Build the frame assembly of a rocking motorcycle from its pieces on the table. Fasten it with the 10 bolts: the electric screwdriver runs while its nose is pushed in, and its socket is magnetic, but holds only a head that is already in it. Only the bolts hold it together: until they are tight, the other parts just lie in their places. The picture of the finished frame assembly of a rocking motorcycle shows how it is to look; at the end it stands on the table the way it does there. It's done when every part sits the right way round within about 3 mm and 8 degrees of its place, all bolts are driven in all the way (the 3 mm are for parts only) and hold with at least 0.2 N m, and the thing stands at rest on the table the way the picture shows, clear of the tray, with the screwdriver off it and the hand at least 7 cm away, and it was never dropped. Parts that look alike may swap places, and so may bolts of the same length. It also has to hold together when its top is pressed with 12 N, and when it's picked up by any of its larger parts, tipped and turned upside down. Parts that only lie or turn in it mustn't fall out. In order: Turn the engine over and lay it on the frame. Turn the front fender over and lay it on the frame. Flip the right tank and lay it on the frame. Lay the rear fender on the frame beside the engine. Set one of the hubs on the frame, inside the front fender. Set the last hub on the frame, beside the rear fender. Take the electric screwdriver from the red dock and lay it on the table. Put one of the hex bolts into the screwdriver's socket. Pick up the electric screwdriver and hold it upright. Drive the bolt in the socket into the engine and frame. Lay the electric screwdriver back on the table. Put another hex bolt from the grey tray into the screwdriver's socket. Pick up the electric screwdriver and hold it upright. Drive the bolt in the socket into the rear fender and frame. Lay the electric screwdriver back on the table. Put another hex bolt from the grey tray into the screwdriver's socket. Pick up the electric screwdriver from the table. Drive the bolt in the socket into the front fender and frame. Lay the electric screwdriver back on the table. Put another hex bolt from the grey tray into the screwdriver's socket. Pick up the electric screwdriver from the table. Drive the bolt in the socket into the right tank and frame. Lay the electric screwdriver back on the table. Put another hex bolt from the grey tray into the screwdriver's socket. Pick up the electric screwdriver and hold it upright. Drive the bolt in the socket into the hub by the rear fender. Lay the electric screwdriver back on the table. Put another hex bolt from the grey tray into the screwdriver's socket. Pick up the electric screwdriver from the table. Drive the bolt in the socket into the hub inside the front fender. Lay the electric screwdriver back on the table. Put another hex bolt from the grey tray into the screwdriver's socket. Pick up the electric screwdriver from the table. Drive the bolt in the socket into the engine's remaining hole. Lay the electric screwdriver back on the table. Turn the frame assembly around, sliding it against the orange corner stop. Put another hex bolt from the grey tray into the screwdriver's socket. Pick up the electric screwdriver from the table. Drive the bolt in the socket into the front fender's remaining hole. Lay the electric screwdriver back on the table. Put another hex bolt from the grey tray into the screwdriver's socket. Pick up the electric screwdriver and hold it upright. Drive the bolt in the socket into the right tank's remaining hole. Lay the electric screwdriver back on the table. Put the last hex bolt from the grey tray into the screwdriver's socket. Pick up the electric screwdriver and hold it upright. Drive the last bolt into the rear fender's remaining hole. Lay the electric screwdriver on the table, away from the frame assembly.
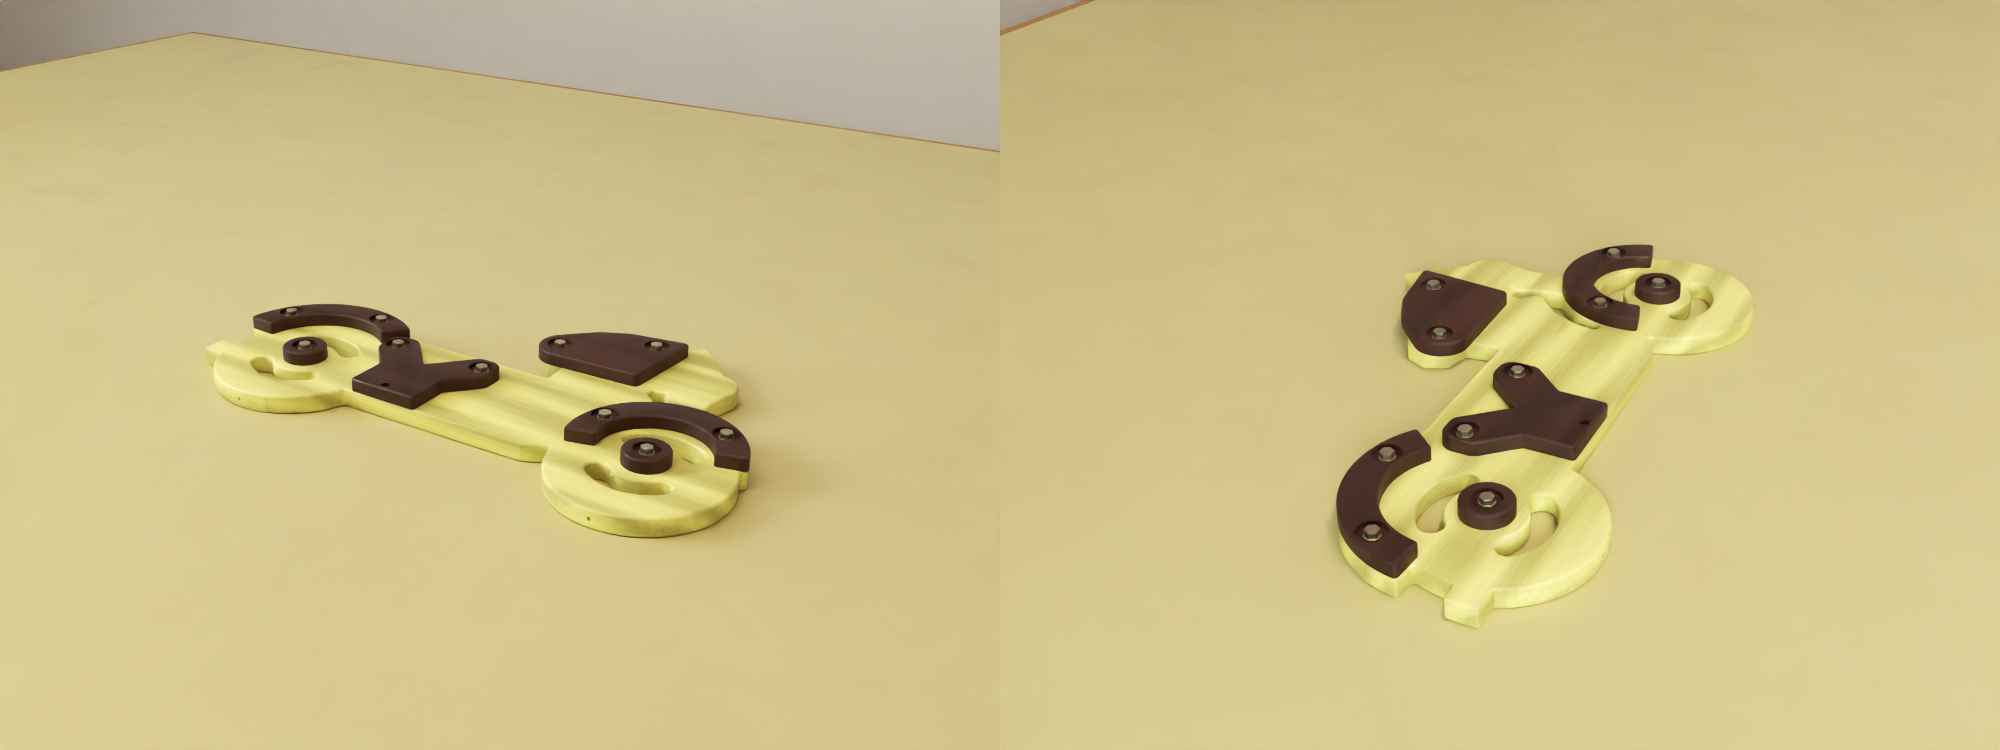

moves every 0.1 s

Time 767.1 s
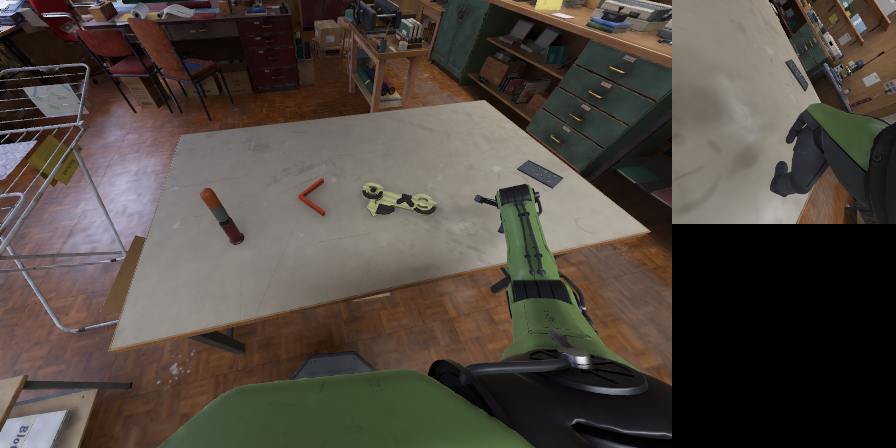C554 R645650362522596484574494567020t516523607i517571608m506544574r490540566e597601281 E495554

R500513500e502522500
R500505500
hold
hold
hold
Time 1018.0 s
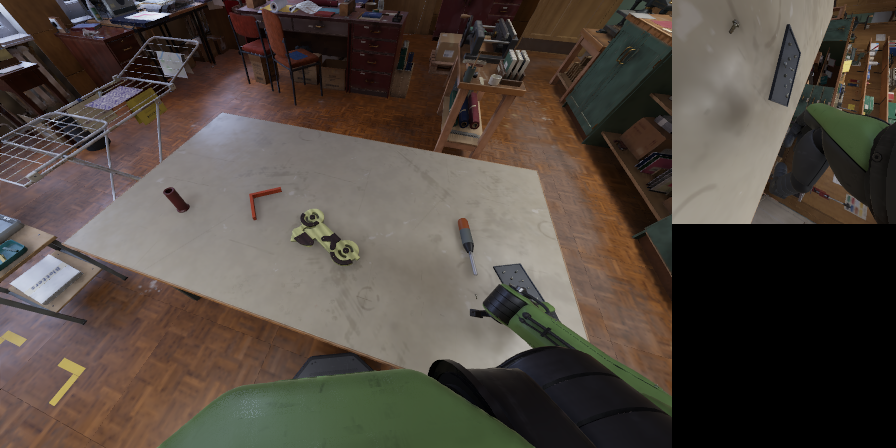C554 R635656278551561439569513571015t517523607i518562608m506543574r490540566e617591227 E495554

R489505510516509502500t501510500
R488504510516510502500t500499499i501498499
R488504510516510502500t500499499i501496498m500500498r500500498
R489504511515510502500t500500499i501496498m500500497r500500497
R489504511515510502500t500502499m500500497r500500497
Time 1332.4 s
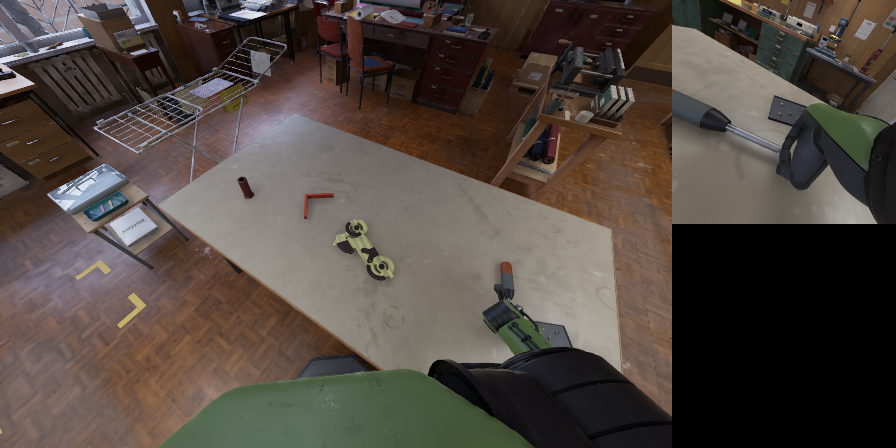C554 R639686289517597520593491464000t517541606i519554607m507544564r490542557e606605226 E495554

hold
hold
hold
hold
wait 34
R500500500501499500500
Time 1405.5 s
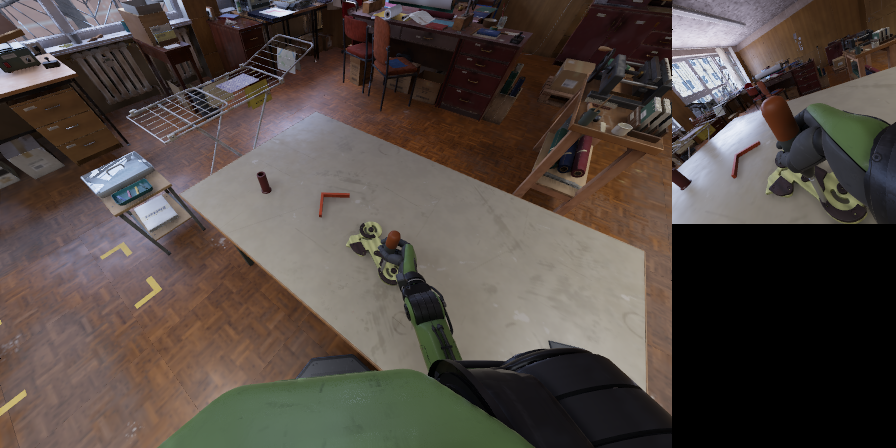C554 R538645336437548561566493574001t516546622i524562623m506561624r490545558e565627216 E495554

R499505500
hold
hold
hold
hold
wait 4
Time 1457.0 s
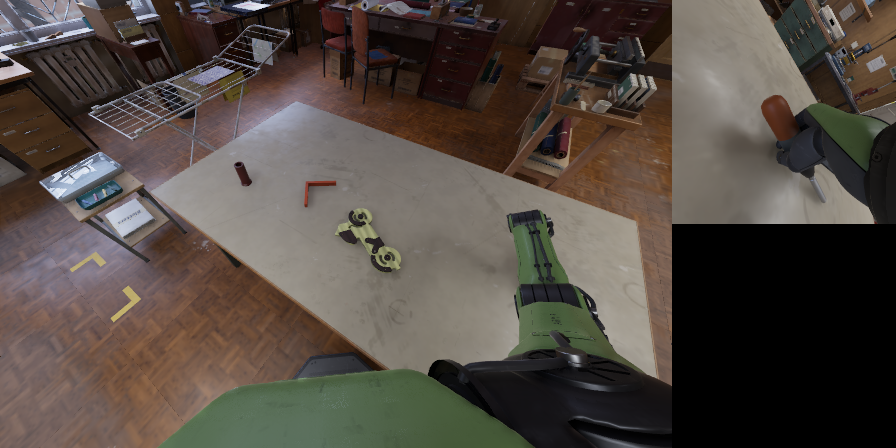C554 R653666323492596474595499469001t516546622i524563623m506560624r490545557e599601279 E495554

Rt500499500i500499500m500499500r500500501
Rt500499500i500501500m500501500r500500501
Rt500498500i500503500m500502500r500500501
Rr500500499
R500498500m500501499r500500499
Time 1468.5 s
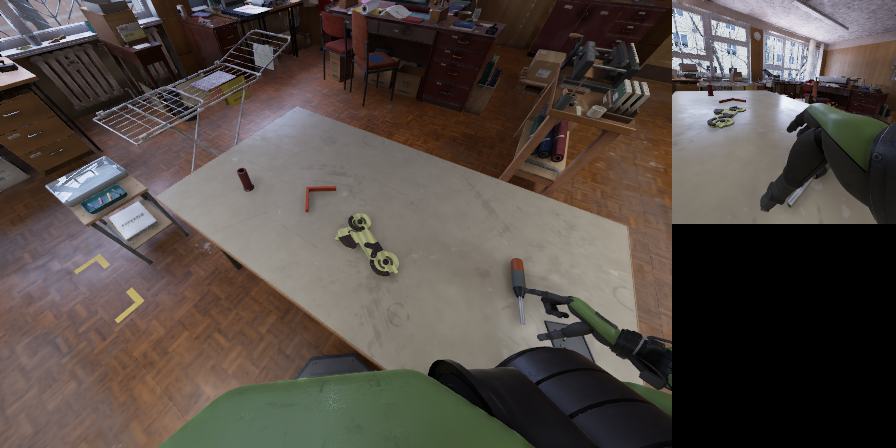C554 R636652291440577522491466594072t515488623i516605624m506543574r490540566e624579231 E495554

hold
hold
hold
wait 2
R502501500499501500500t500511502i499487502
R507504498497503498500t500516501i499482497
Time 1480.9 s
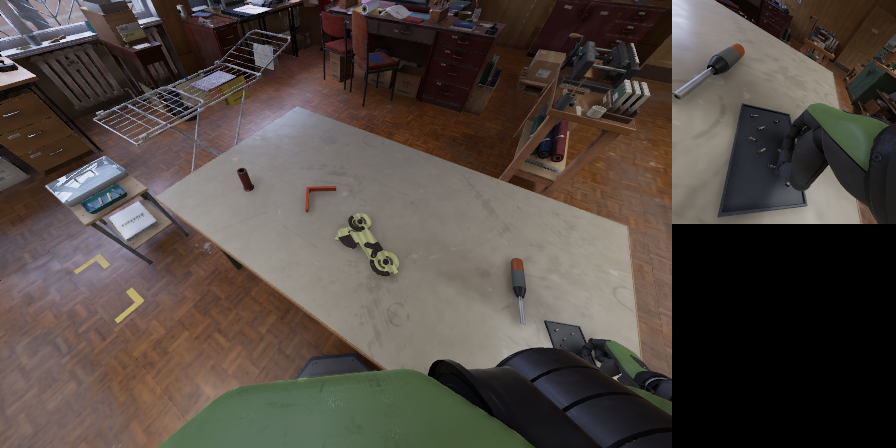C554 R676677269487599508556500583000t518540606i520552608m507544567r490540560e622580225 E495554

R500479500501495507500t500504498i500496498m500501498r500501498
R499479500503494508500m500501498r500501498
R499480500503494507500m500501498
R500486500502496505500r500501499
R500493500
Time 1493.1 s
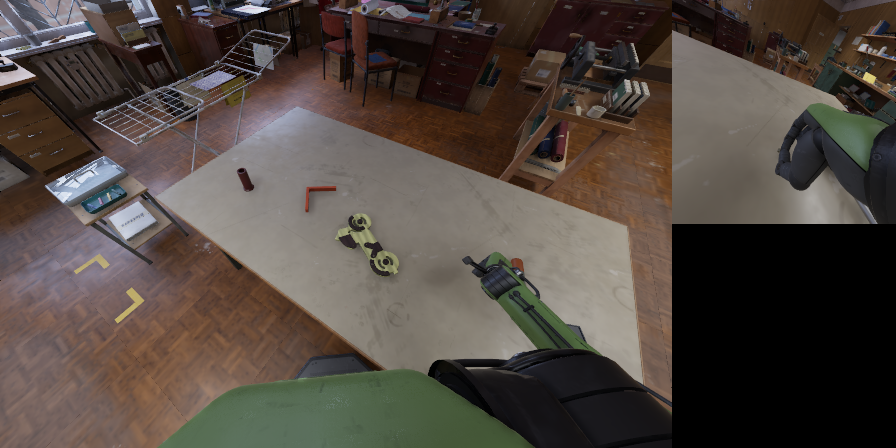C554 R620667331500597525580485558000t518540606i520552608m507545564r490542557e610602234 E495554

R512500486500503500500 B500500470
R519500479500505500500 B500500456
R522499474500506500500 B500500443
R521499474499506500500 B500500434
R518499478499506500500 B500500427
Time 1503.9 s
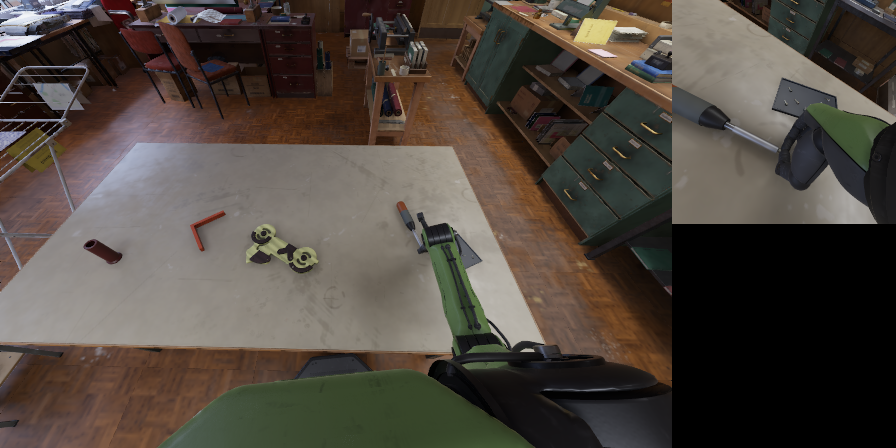C554 R581675350472594517595524521000t518540606i519552608m507545564r490542557e574625262 E495554

hold
R500500501500500500500
R500499503
R499499503
hold
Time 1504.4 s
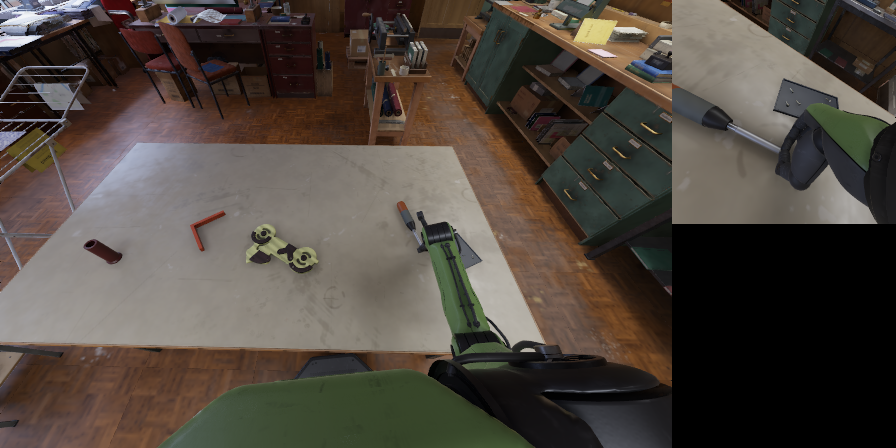C554 R581675351472594517594525522000t518540606i519552608m507545564r490542557e574625263 E495554

hold
R500500501t500504497
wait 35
Rt501504498
hold
Rt500502499i500498499
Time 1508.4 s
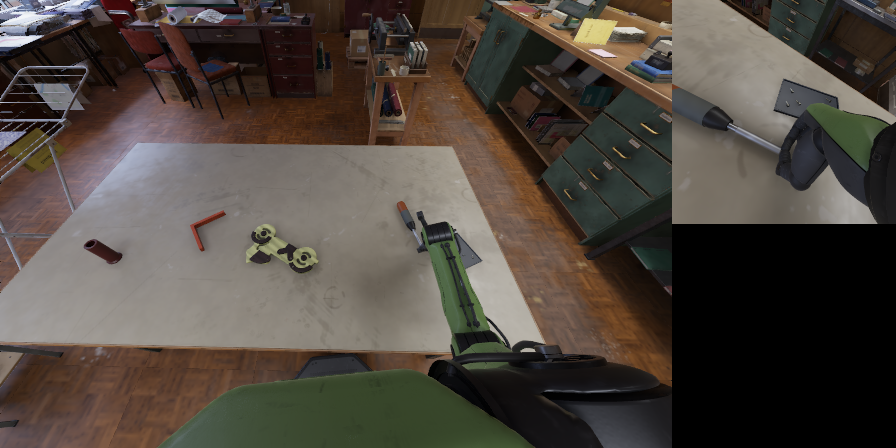C554 R581675351471594517594525522000t518540606i519552608m507545564r490542557e574625263 E495554

Rt500501500i500499500
R499498500t500499500i500501500
R499493500t500497500i500503500
R499486501500500499500t500495500i500504500
R500478501501500498500t500493500i499508500m500500502r500499501
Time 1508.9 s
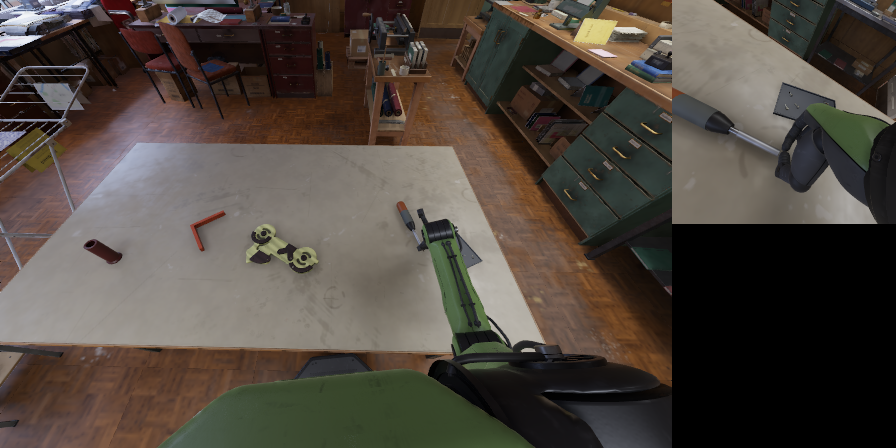C554 R581672351472594517595524522000t517537606i519555608m507545564r490542557e574625263 E495554

R500473500501499498500i499507500m500499505r500499505
R500473499502498497500m500499507r500499505
R500478500502498498500r500499506
R499488500m499500505r500499504
Rr500499503
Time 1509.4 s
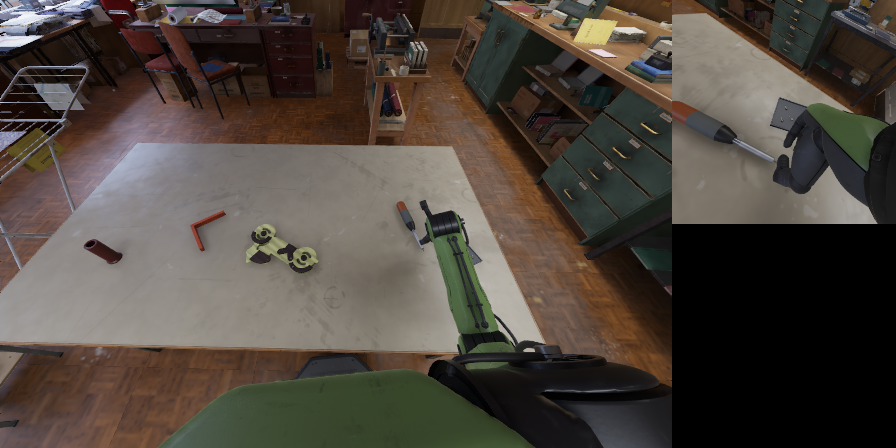C554 R581660351475595519595520524006t517532606i518562608m506544573r490540565e577624263 E495554

R499500500500500500500
Rm500500501r500500501
hold
hold
hold
hold
hold
R500500500
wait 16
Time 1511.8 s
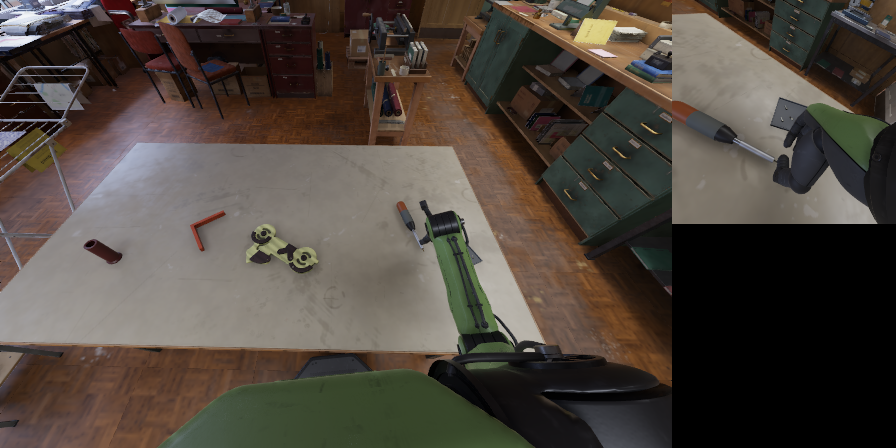C554 R581661351475595519595520524006t517532606i518562608m506543574r490540566e577624263 E495554

hold
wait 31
Rt500499502i499502502m500500501
Rt501491510i498511511m500501512
Rt501479517i501527517m499516537
Rt500467515i505537512m499546547
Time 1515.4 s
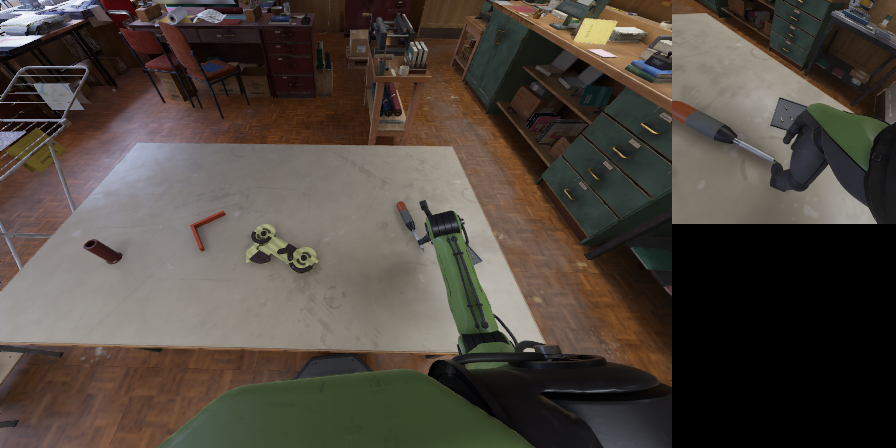C554 R581661351475595519595520524034t518517620i517583624m505550601r490540566e577624263 E495554

Rt498468507i507529504m500558536
Rt498477500m501541513
Rt498489498i503505499m501523501
Rt499495499
hold
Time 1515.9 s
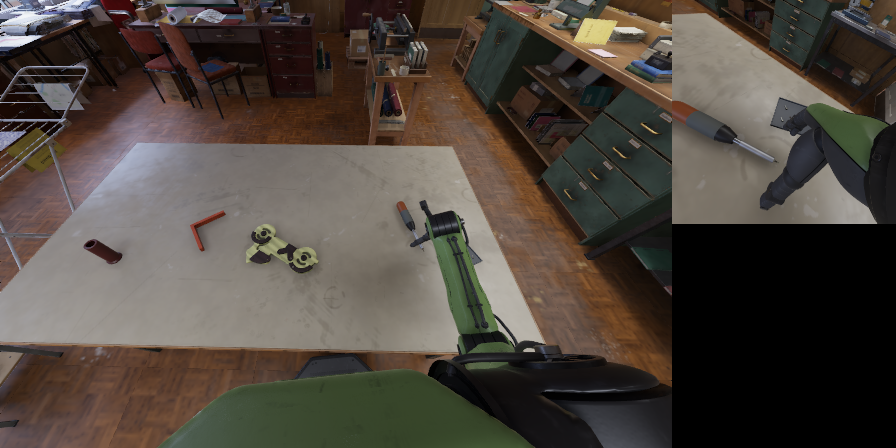C554 R581661351475595519595520524096t516488623i524606624m506606625r490540566e577624263 E495554

hold
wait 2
Rt500503501i500499500m500499500
R507499500499502499500t499513501i500491501m500491500
R518498500497504497500t499511501i500487501m500488500
R531496500496506495500t500512500i500487500m500488500
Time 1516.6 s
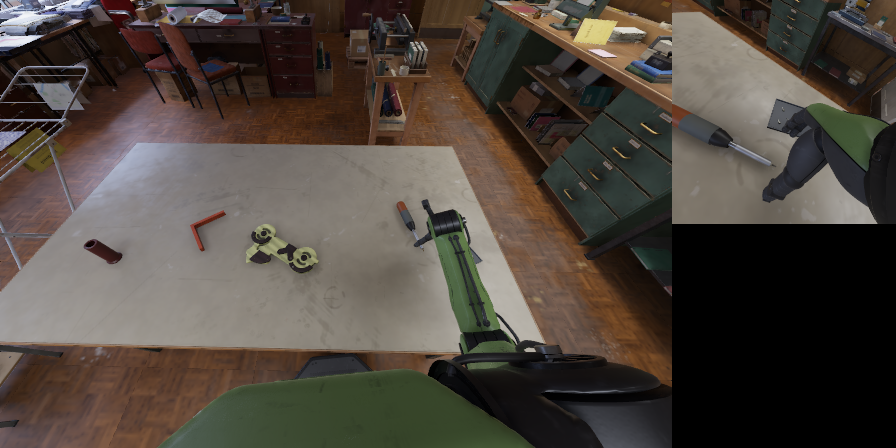C554 R584660351477596518596519521084t515498625i524597625m506598625r490540566e579623264 E495554

R541494499494508494500t500511500i500488500m500488500
R542492497494509494500t500512500i500489500m500488500
R537491497495509495500t500507500i500494500m500494500
R525493496497506496500t500504500i500496500m500495500
R512496498t500502500m500499500
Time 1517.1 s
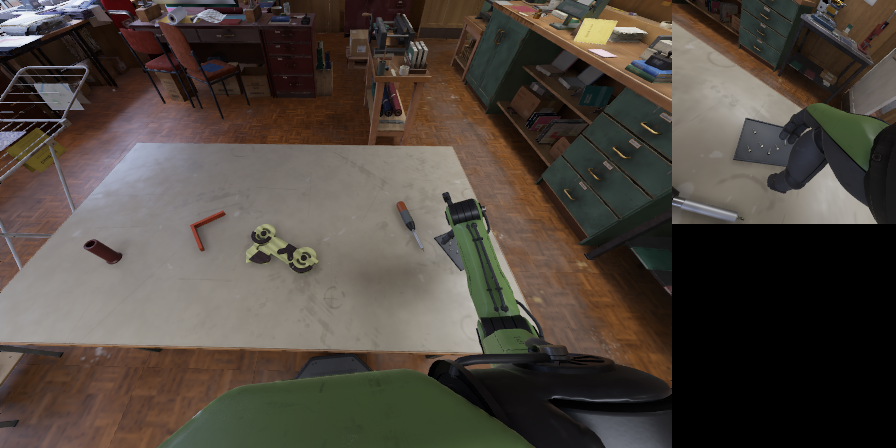C554 R603657350488599512599511506058t515511624i524583625m506584625r490540566e586617269 E495554

Rt500507500i500497500m500497500r500500498
Rt500507500i500496500m500497500r500500497
Rt500507500m500496500r500500497
Rt500496500i500501500m501500500r500500502
Ri500503500
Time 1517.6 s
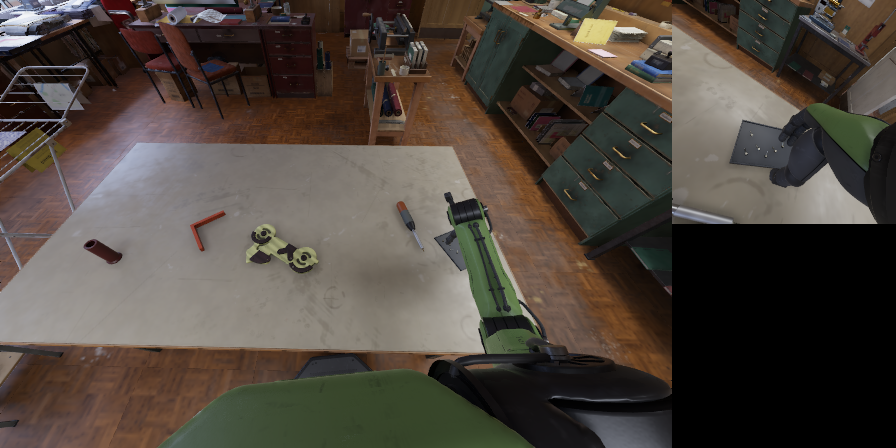C554 R604657350489599512599511506047t515518625i524579625m506580625r490540564e587617269 E495554

R499500500m500501500 B500500505
R495499504500499501500 B500500517
R487498510500496503500 B500500532
R479498516500493504500 B500500547
R475498517500492504500 B500500559
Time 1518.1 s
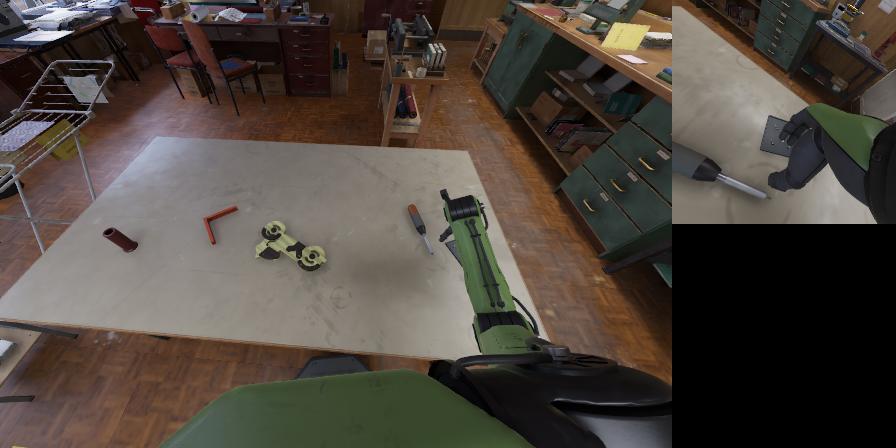C554 R600656353486598512599513510054t515512624i524581625m506581625r490540566e582618273 E495554

R476498516501493504500 B500500568
R480498513501494503500 B500500573
R484499510501495503500 B500500575
R490499506 B500500574
R497500501 B500500568
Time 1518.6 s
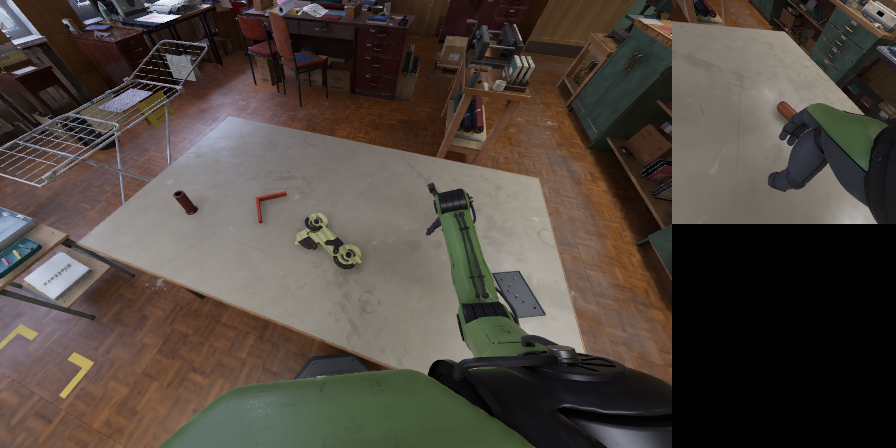C554 R590656359478597511596519521054t515512624i524581625m506581625r490540566e578618276 E495554

R504500497500501499500 B500500560
R511500493500503498500 B500500549
R516501489500505497500 B500500535
R521502485499507497500 B500500520
R524502483499508496500
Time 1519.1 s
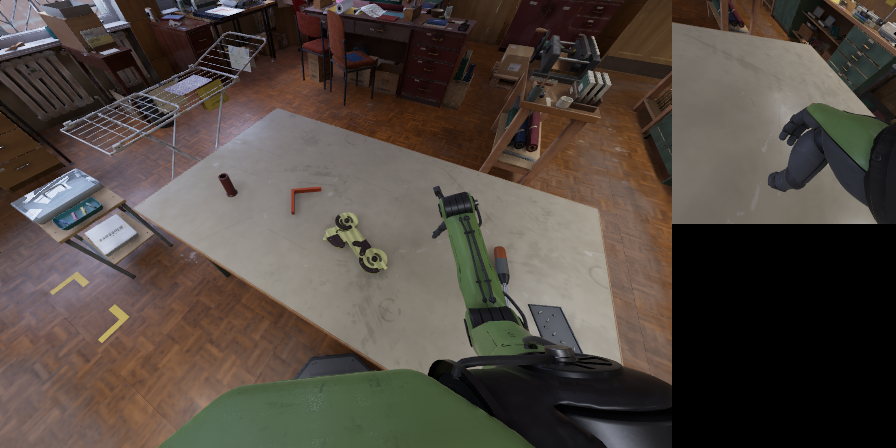C554 R596656355483598511598516514054t515512624i524581625m506581625r490540566e582618273 E495554

R523502483499507496500
R518501487500505497500
R511500492500503498500
R504500496500502499500
hold
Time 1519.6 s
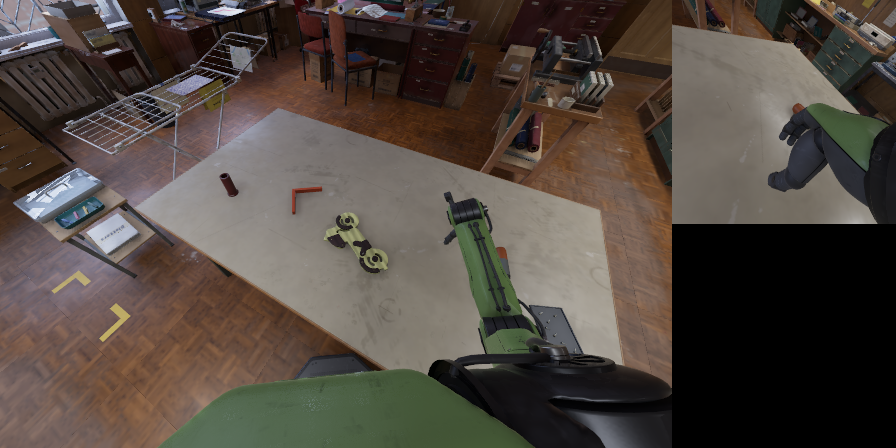C554 R604657350489599512599511506054t515512624i524581625m506581625r490540566e586617269 E495554

hold
hold
hold
hold
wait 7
R504501499500501500500
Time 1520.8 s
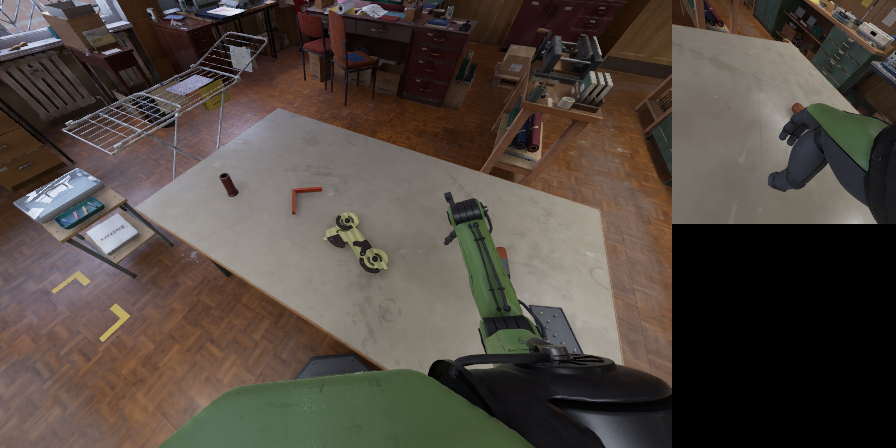C554 R604657350489599512599511506054t515512624i524581625m506581625r490540566e587617269 E495554

R513502498499503499500
R523503496497505498500
R533504493496508497500
R539504491496510496500
R543503488496510495500
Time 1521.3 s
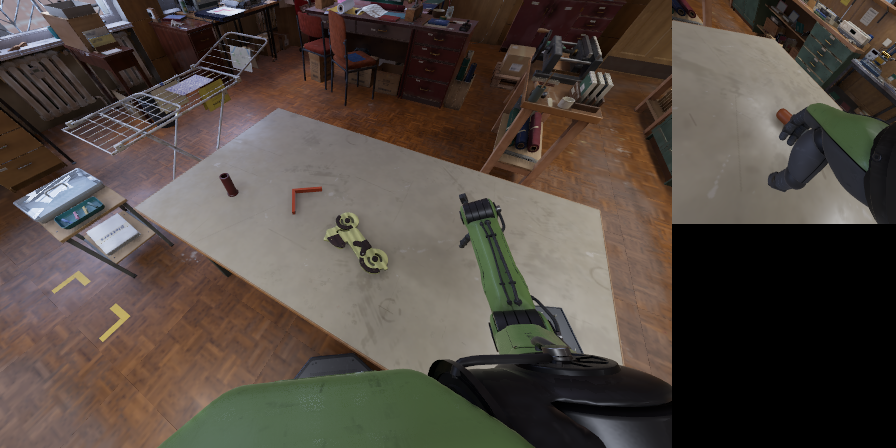C554 R619659347495600507600506492054t515512624i524581625m506581625r490540566e591614271 E495554

R543501486496510495500
R544499484496511495500
R542498483496511496500
R538498483496510496500
R531499485497509497500
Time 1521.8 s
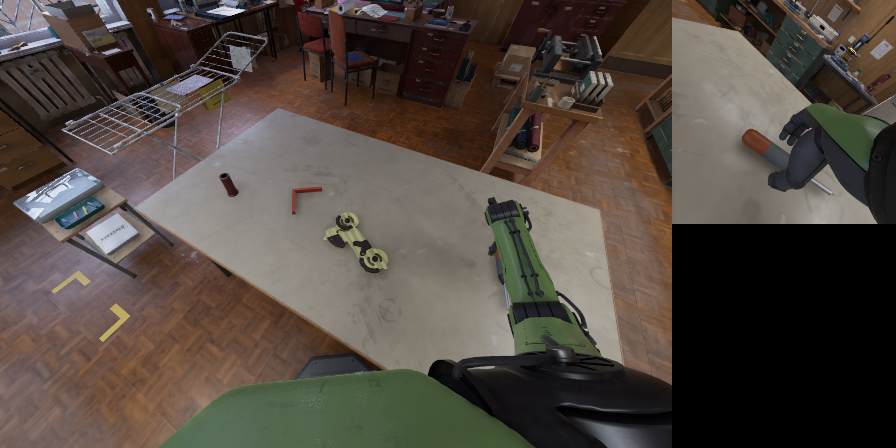C554 R641659339503600500596497474054t515512624i524581625m506581625r490540566e597607273 E495554

R521503489499506498500
R512504493500503499500
R505503496
hold
R499500499500500500500
hold
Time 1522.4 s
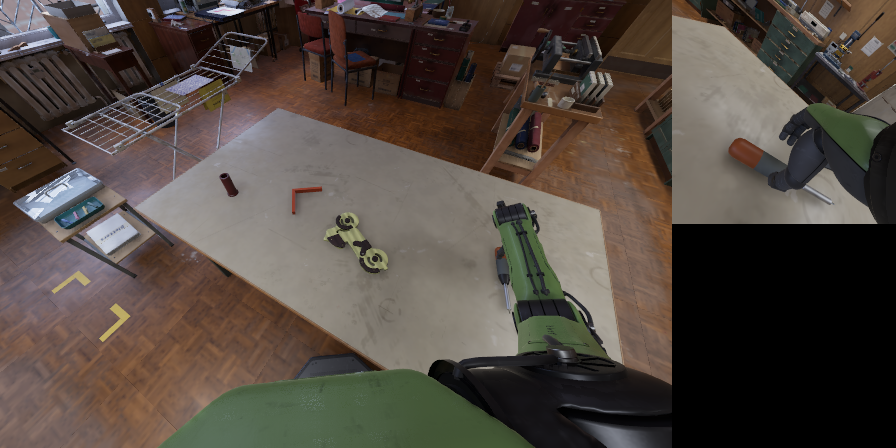C554 R645660337504600499595496469054t515512624i524581625m506581625r490540566e599606273 E495554

hold
hold
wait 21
R500502500
R500510500501499501500
R500518500501499502500
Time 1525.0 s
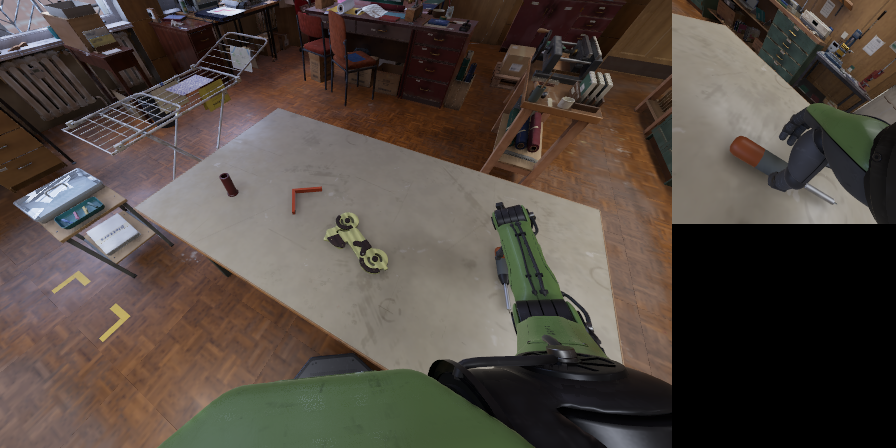C554 R645662337504600500595496470054t515512624i524581625m506581625r490540566e598606273 E495554

R500523500501499502500
R500523500502499502500
R500518500502500502500
R499512500
R499505500
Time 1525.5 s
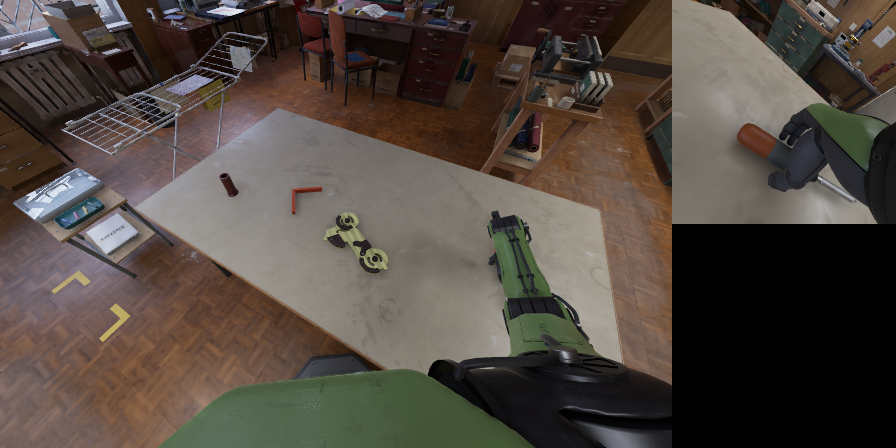C554 R645672337500600502596500470054t515512624i524581625m506581625r490540566e596608275 E495554

hold
hold
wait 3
Rt500504500i500497500m500496500
R500500500t500506500i500495500m500495500
Ri500495500m500495500
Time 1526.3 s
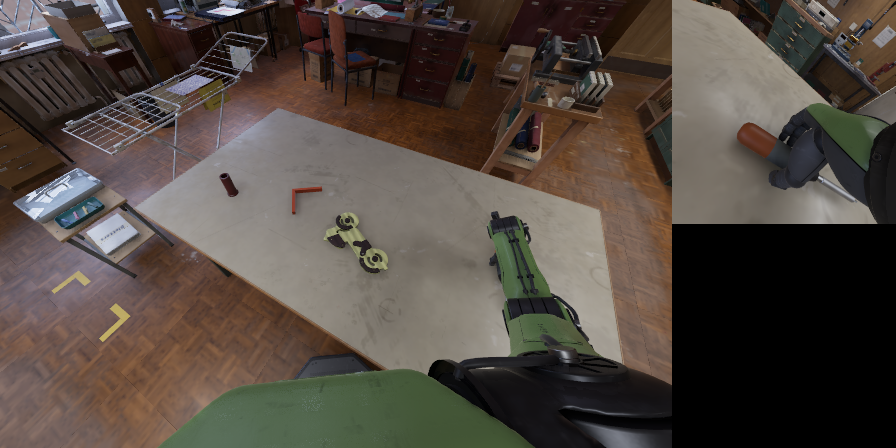C554 R645672336500600502596500470046t515516624i524578625m506577625r490540566e596608275 E495554

Rt500504500i500495500m500495500
Rt500504500i500495500m500495500
Rt500504500i500495500m500495500
Rt500504500i500495500m500495500
Rt500504500i500495500m500495500
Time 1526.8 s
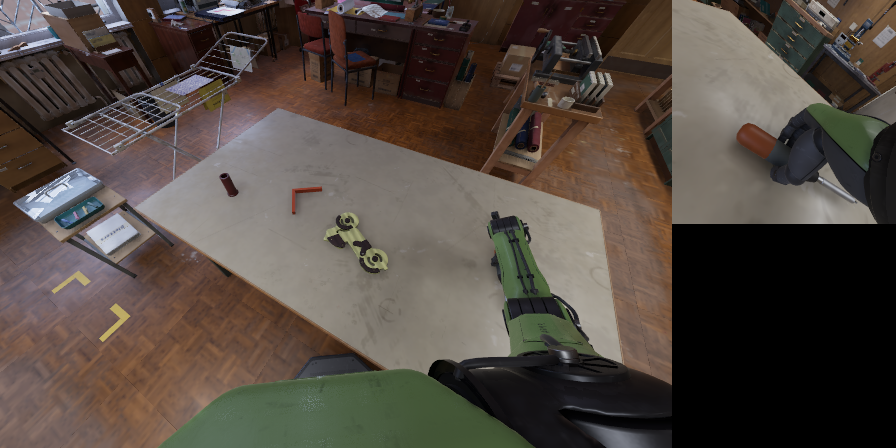C554 R645672336500600502596500470034t515522625i524571625m506570626r490540566e596608275 E495554

Rt500504500i500495500m500499500
Rt500501500i500499500m500499500
Rt501510498i499495499m500494498r500500499
Rt502521494i498489497m500488496r500500497
Rt503530490i498484496m500484494
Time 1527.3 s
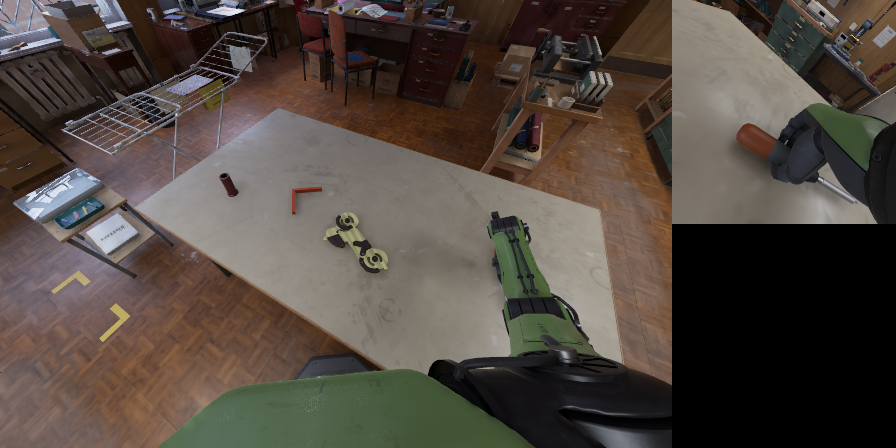C554 R645672336500600502596500470030t515524624i524569626m506569626r490540565e596608275 E495554

Ri498485495r500500497
Ri498483495m499483493r500500497
Rt502529490
Rm499484494r500500497
Ri498484496
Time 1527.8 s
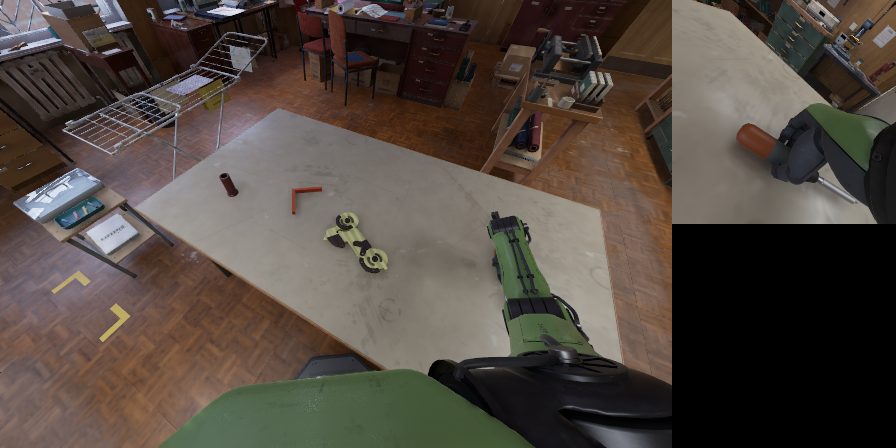C554 R645672336500600502596500471029t515525624i524568625m506568625r490540560e595608275 E495554

Rr500501497
Ri498484495
Rr500501498
Rr500501498
hold
Rr500501499
hold
Rr500501500
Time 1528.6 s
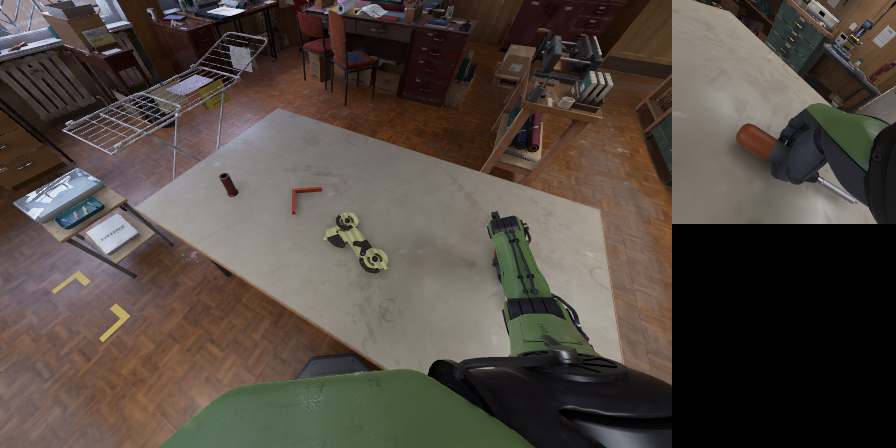C554 R645672336500600502596500470029t515525624i524568625m506568626r490543556e596608275 E495554

hold
hold
hold
hold
hold
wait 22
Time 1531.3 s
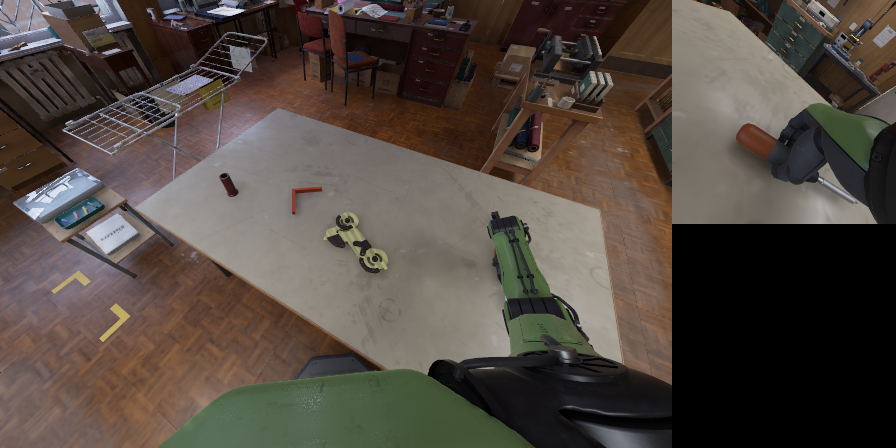C554 R645672336500600502596500470029t515525624i524568625m506568626r490543556e596608275 E495554

hold
R500498500
R501490501500500499500
R505479503500500497500
R513468508504501495500i499485496
R521465514508501494500
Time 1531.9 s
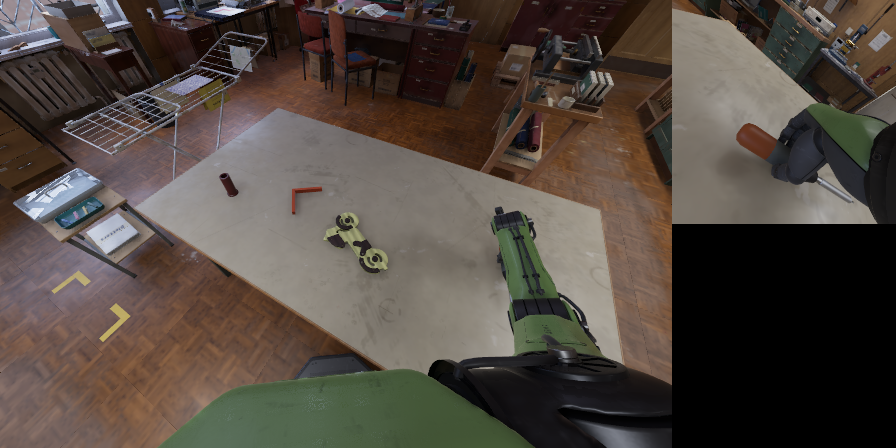C554 R647667337503600503595498470029t515525624i524568625m506568626r490543556e598606274 E495554

R524468519512499493500
R522473522514497493500
R518476523516496493500t503529490
R514476523516495493500
R508478522516493494500
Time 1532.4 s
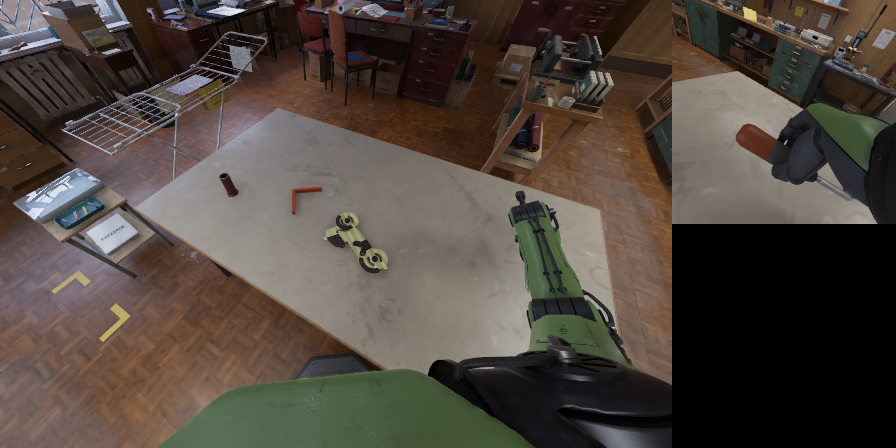C554 R659652350515594529596493473029t515525624i525568626m507568626r490543556e603602272 E495554

R503479521515492494500t504530490
R498482519514491495500
R494483517514489495500
R490485514513488495500
R487487511511487496500
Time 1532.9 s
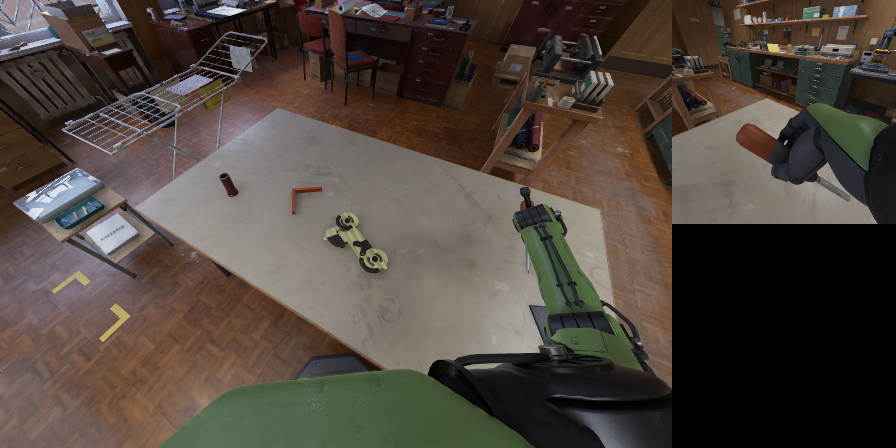C554 R657642360515582555599489489029t515525624i525568626m507568626r490543556e607601265 E495554

R485489508510486496500
R483490505509485497500
R482492503508484498500
R483493501508484498500
R484494499507484499500
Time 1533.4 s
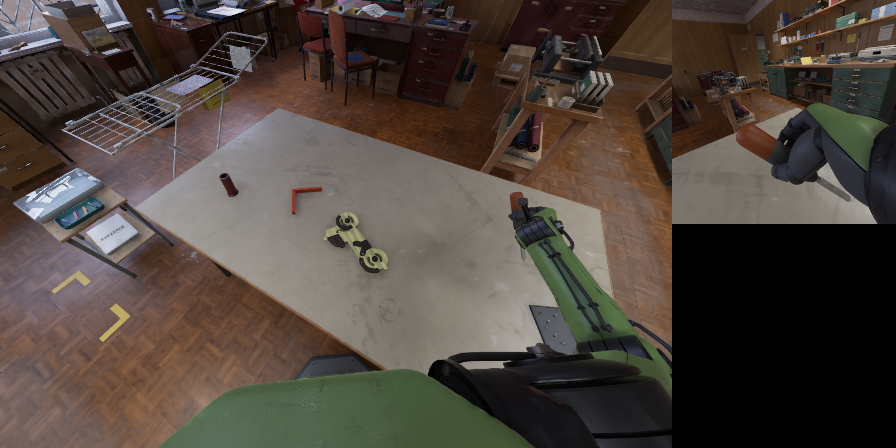C554 R649637363502572570598484514029t515525624i525568626m507568626r490543556e613597255 E495554

R484495498507483501500
R484494497507483502500t505530489
R486494496506484503500
R489494495506484505500
R491494494506484507500
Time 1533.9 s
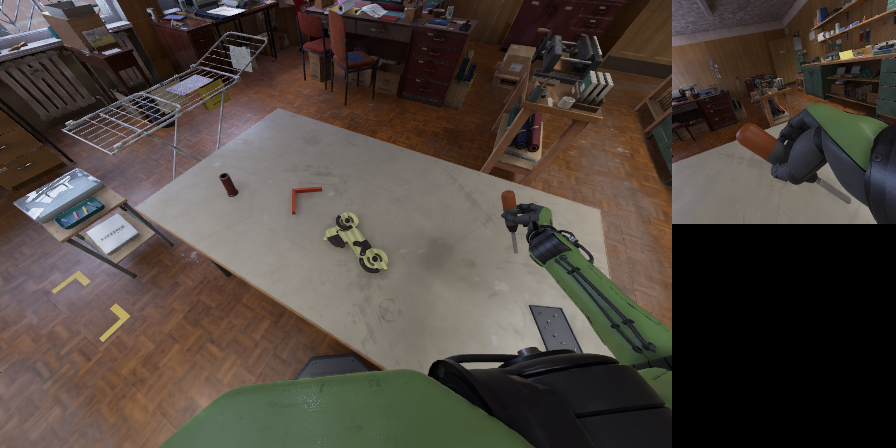C554 R641635362478562575590484540028t516525624i525568626m507568626r490543556e619589247 E495554

R494492494506485508500
R496491495507487509500t504529490
R499491494507488511500
R500491493508489512500
R500492494509490512500
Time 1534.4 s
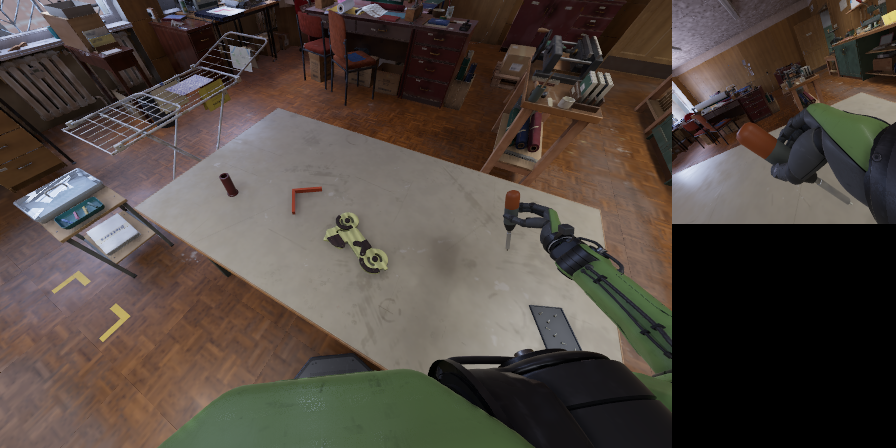C554 R639631359450546573580494559028t516525624i525568626m507568626r490543556e622584246 E495554

R498492494509492513500
R495494493509492513500
R491495492509492513500
R488496491509491513500
R485497488508491513500
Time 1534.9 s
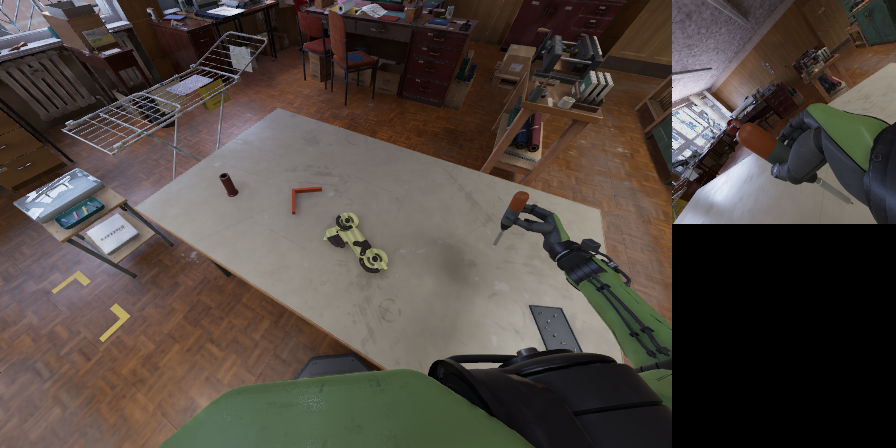C554 R635627355431521569571501571028t516525624i525568626m507568626r490543556e619589247 E495554

R483500485507490513500i497485495
R481503482506490513500
R481511480505492512500
R483520480503495511500
R488522484502499508500
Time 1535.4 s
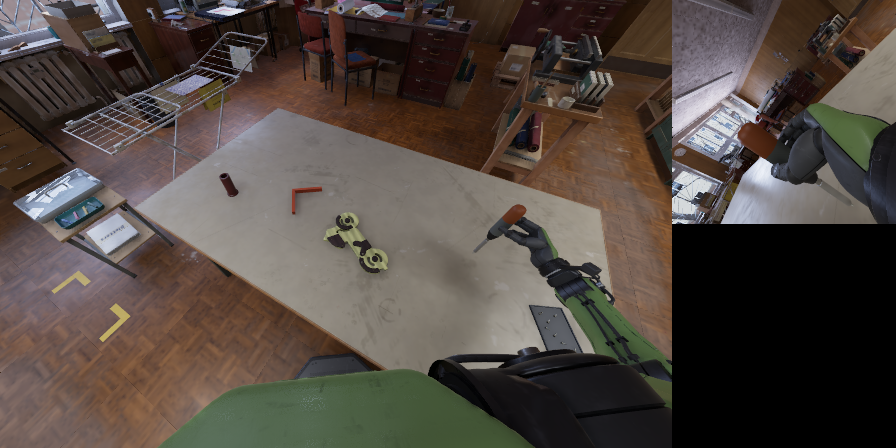C554 R627630347420499560559508580028t516525624i523568625m506568626r490543556e614597246 E495554

R492518491501501504500
R496510496t503529490
hold
R500499500500500500500
hold
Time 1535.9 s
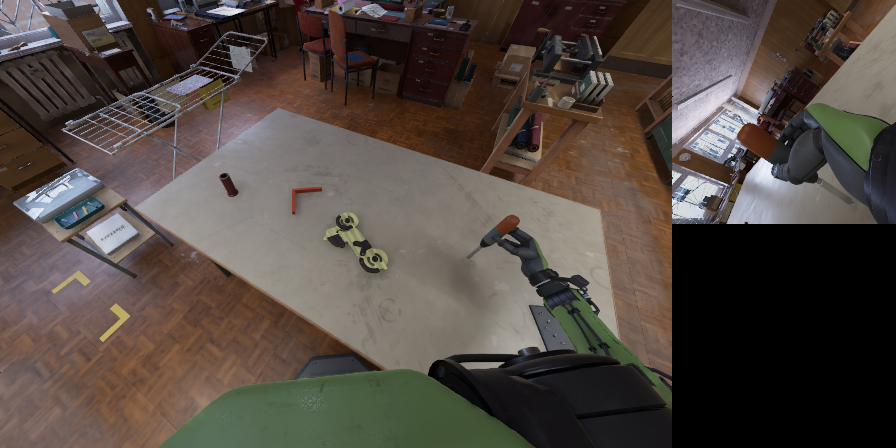C554 R625637343420494560559510580028t515525624i523568625m506568626r490543556e611601246 E495554

hold
R499499500
hold
hold
hold
